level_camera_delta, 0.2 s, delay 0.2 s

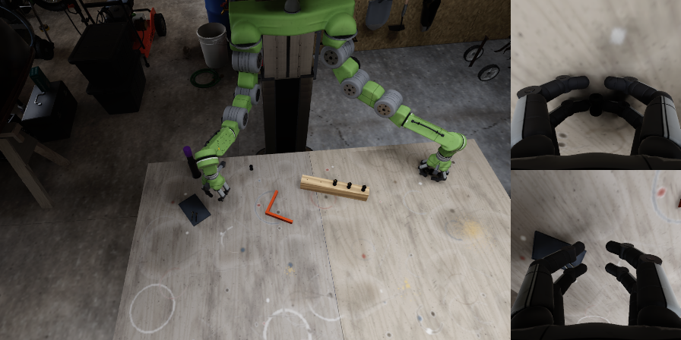R -242 1148 709, -1 100 0, 89 1 -46, 28, tips 18 -22 147, 18 22 147, -18 22 147, -18 -22 147. L 762 1287 855, -1 100 1, -82 -1 57, 18, tips 18 17 130, 18 -16 129, -18 -16 129, -18 16 129. Base. Camera 1286, -5 81 58, 100 7 0

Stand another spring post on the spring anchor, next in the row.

R500500500t500500500i500500500m500500500r500500500 L500501500500500500501t500498501i500500502m500500502r500500502 B500500500
